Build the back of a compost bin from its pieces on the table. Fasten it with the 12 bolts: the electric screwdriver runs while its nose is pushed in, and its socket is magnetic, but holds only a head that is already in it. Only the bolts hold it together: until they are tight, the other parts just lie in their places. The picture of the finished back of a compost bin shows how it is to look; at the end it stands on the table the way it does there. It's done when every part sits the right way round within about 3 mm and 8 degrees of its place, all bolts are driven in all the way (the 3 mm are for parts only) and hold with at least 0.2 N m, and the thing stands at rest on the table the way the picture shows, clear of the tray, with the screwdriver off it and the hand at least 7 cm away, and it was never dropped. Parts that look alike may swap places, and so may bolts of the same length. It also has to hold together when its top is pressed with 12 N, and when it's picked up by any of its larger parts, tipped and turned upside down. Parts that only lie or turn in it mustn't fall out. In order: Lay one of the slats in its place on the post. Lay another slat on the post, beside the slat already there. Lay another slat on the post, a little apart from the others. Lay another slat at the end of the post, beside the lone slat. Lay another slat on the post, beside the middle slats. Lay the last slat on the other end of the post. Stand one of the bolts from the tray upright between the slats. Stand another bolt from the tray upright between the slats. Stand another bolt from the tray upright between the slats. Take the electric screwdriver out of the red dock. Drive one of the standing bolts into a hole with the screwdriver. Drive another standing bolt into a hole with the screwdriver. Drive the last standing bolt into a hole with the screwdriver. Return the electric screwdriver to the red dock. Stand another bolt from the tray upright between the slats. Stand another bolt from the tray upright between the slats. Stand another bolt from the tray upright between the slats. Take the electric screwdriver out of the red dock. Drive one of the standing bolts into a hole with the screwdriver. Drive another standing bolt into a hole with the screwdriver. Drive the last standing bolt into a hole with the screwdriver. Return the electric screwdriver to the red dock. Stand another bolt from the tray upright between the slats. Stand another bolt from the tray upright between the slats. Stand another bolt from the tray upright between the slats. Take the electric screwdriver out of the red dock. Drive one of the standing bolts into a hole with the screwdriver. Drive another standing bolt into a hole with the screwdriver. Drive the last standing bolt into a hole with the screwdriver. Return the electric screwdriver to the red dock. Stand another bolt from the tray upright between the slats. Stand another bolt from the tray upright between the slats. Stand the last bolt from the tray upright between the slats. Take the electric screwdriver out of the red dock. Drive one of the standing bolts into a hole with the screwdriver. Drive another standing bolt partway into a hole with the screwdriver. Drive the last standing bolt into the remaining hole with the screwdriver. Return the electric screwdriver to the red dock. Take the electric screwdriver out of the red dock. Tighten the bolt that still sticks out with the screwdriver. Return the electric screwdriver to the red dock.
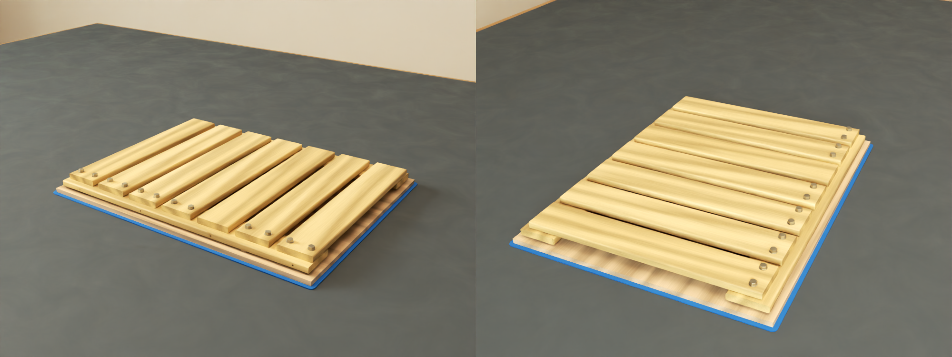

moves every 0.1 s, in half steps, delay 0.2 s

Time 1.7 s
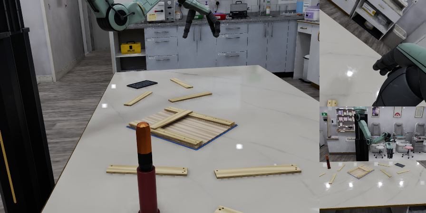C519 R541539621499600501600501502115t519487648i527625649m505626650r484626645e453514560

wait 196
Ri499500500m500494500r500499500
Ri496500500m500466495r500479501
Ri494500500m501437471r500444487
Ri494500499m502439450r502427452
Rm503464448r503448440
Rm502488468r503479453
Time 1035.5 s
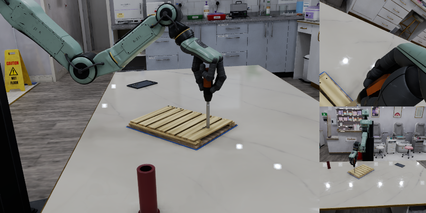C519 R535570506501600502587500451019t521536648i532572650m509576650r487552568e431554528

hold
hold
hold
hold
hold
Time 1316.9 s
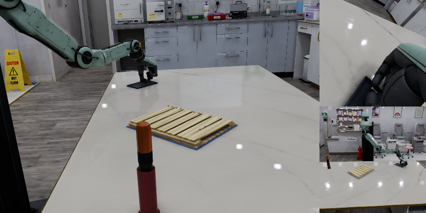C519 R473611698501600503562497579004t522540628i524573630m508552589r487548579e407555600

R500498500500494500500
R500500497500494500500
R500500497500494500500
R500500497501494502500
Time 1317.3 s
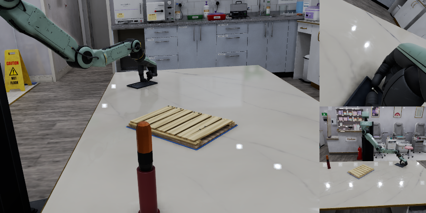C519 R473611698501600503558497582004t522540628i524574630m508552589r487548579e407555600

R499500498501494502500
R499500498500494500500
R499500498500494500500
R500500500500494500500
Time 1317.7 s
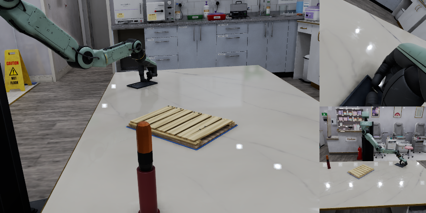C519 R473611697500600503554497584004t522540628i524574630m508552589r487548579e408555599

R500500500500494500500
R500498500500492500500
R500500497498494501500
R500500497500494500500
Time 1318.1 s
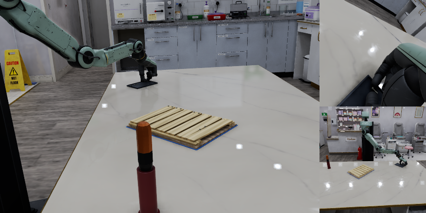C519 R473611697500600503549497587004t522540628i524574630m508552589r487548579e409555599

R499500498500494500500
R499500498500494500500
R500498497500494500500
R500500497500494500500
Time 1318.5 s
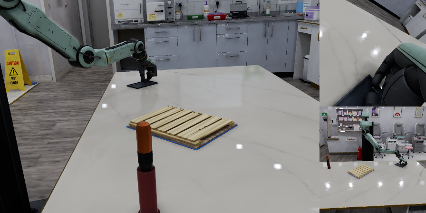C519 R473611697500600503545497589004t522540628i524574630m508552589r487548579e410555599

R500500500500494500500
R500500500500494500500
R499498498500494500500
R499498498501494502500
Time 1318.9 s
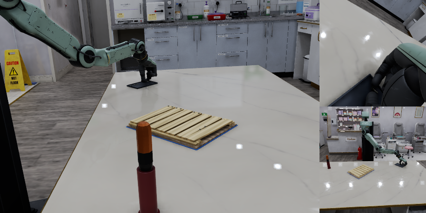C519 R473611696500600503541497591004t522540628i524574630m508552589r487548579e410554599

R499498498500494500500
R500500500500494500500
R500500500500494500500
R500500497500494500500
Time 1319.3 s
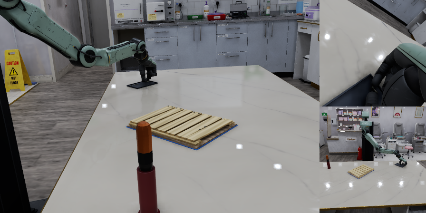C519 R472611696500600503537497593004t522540628i524574630m508552589r487548579e411554599

R500500497500494500500
R500500497500494500500
R502498499500494500500
R500498500501494502500
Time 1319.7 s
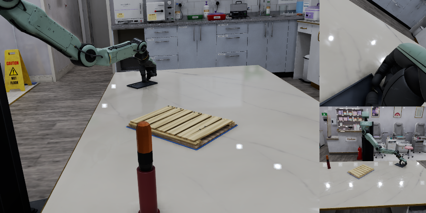C519 R472611696500600503532497595004t522540628i524574630m508552589r487548579e412553599

R499498498500494500500
R500500497500494500500
R499500498500494500500
R499500498500494500500
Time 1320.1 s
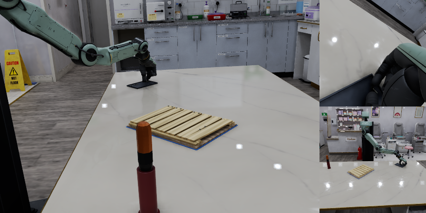C519 R472611696500600503528497596004t522540628i524574630m508552589r487548579e413552599

R500500500500494500500
R502500499500494500500
R500500500500494500500
R500500500500494500500
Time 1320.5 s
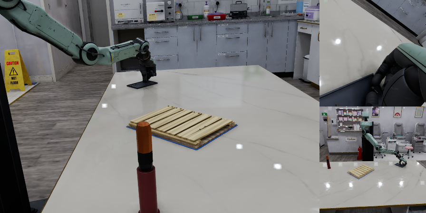C519 R473611695500600503523497597004t522540628i524574630m508552589r487548579e414551599

R500500497500494500500
R500500497500494500500
R499500498501494502500
R499498498500494500500
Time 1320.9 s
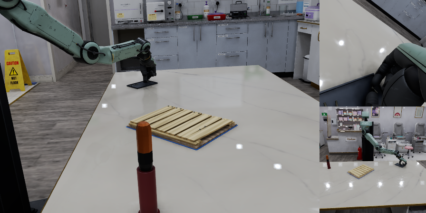C519 R473611695500600503518497598004t522540628i524574630m508552589r487548579e415550599

R500500497498494501500
R500500497500494500500
R500500497500494500500
R500500497500494500500
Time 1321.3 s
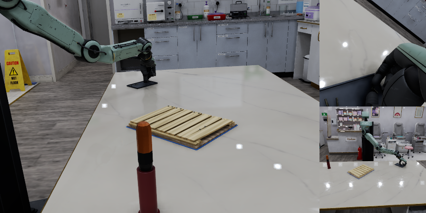C519 R472611695499600503514497599004t522540628i524574630m508552589r487548579e416549599

R502498499500494500500
R500496500500494500500
R501492502
R506490501500498500500
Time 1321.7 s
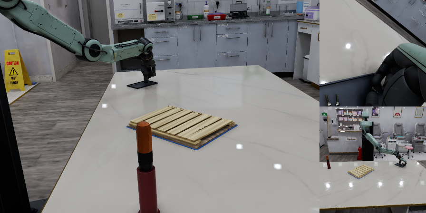C519 R473611694499600503509498600004t522540628i524574630m508552589r487548579e418548600

R513490500
R521492501
R525494503
R520496503
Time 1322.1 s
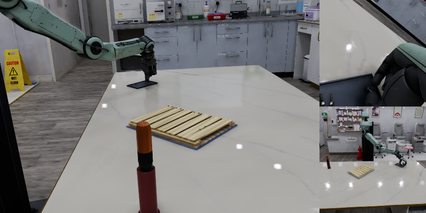C519 R475609695499600502508498600004t522540628i524574630m508552589r487548579e420544601

hold
hold
hold
hold
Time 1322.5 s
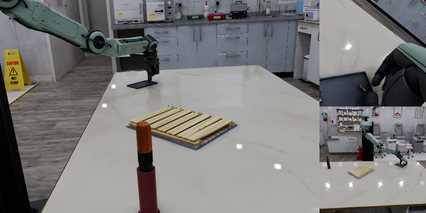C519 R478608695499600502508498600004t522540628i524574630m508552589r487548579e422540602

hold
Rt501501500i500499500
Rt500505500i500496500
hold
Rt500499500i499500500
Rt501504498i501495498m500500499r500501499
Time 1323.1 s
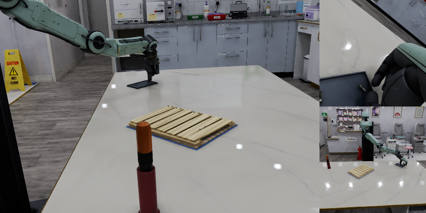C519 R478608695499600503508498600000t522543628i524571630m508552589r487548579e422540602

Rt502510495i502489495m500500496r500500497
Rt502518491i503483491r500500496
Rt502515492i503486492m500500496
Rt499496503i498505504m500500504r500500503
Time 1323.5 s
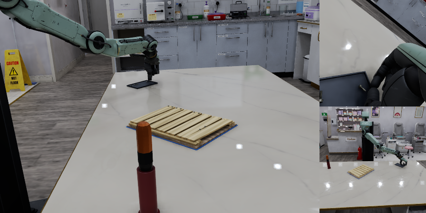C519 R478608695499600503508498600000t523549626i527563627m508552586r487548577e422540602

Ri496506504
hold
Rt500497501i499502501
hold
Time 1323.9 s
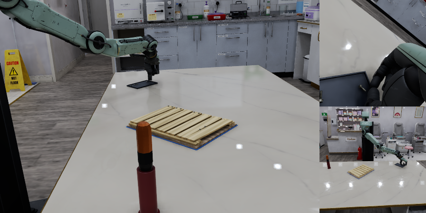C519 R478608695499600503508498600000t522546628i525568630m508552590r487548579e422540602

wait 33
R500500500
R493506500
R482512503
R481514502
R487510502
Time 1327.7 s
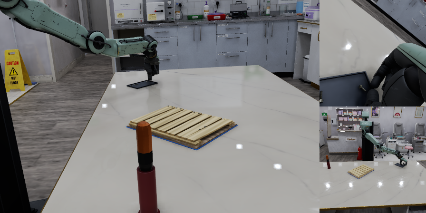C519 R477609695499600502508498600000t522545629i525568631m508552590r487548579e421542602

R493508500
R498504501
hold
hold
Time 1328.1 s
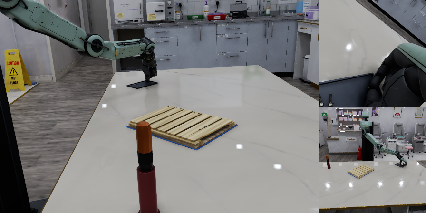C519 R474612695499600502508498600000t522545629i525568631m508552590r487548579e420543601

hold
hold
R498500501
hold
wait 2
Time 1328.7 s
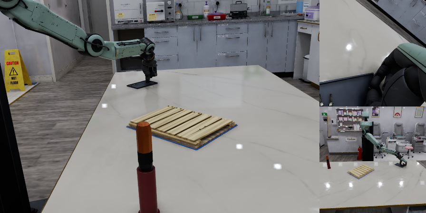C519 R474612696499600503508498600000t522545629i525568631m508552590r487548579e420543602

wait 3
R499502498
R499504498e499512498
R500504500
hold
hold
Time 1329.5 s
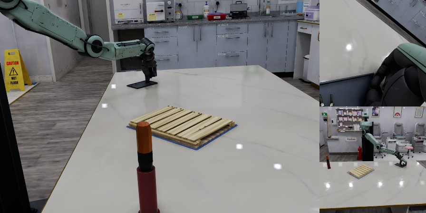C519 R474612696499600503508497600000t522545629i525568630m508552590r487548579e420544602

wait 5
Rt500504500i500497500
Rt500505500i500496500
Ri500496500
Rt500500499i500499500
R500500497t500502499i500498499m500500497r500500498
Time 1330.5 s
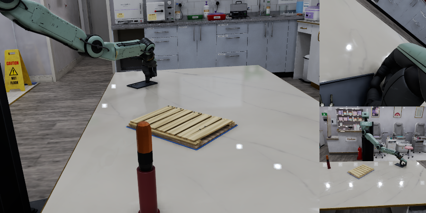C519 R474612696499600503508497600000t522548629i525566630m508552590r487548579e420544602

R499496498i500497499m500500496r500500496
R500492500
R500488500m500500496r500500496
R500488500t501502499m500500496r500500497
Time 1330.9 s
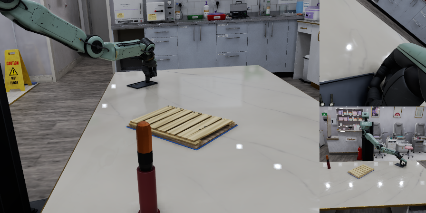C519 R474611696499600503508498600000t522549628i525564630m508552587r487548577e419545601

R500490500t501503499m500500496r500501497
Rm500500497r500501498
Rm500501498r500501498
Rr500501499
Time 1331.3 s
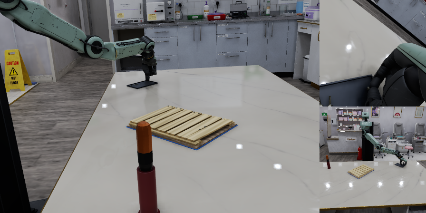C519 R474609696499600503508497600000t522549628i525564631m508552582r487549573e419545601

R500498500
hold
hold
hold
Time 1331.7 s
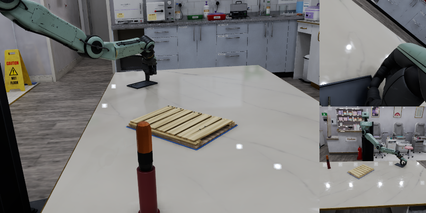C519 R474609696499600503508498600000t522549629i525564631m508553580r487550571e419545601

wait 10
R499494498500502500500
R500482497
R503476485501504502500t500502499
R508478461501512504500
R516482438501520504500
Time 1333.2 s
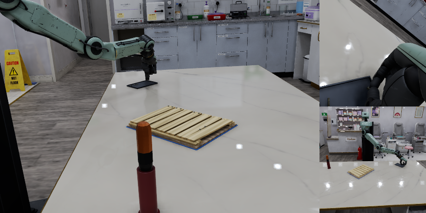C519 R474606695499600503509497600000t522549629i525564631m508553580r487550571e419547600

R522484420502526506500
R527486409500530507500
R529488403500532507500
R528488401502534509500
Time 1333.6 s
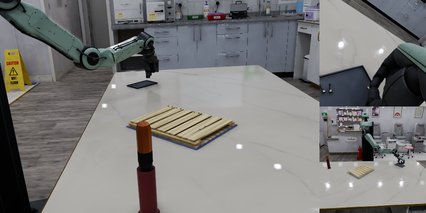C519 R478602681496600505526496596000t522549629i525564631m508553580r487550571e415560588

R527488399502534509500
R528488401502532506500
R528490401502532506500
R529494400502532506500
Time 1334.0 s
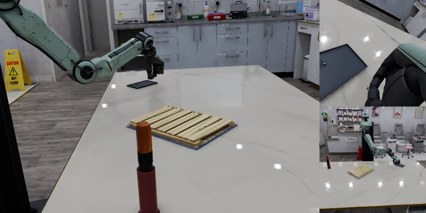C519 R484599659493599509550496587000t522549629i525564631m508553580r487550571e411570575

R531498401502532506500
R528502401503534508500
R525502398505534506500
R524502396504532505500
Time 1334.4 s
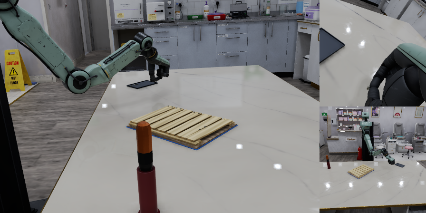C519 R490598638491599514570496571000t522549629i525564631m508553580r487550571e408576564

R524504399504532505500
R523504402504534505500
R525502401504534505500i500497499
R524502399505532504500
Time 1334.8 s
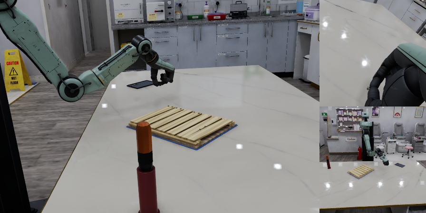C519 R495598616492598521586496551000t522549629i525564631m508553580r487550571e403580555

R524500399505532504500
R522498400505534504500t500503498
R519502400506534501500
R519502400506532501500
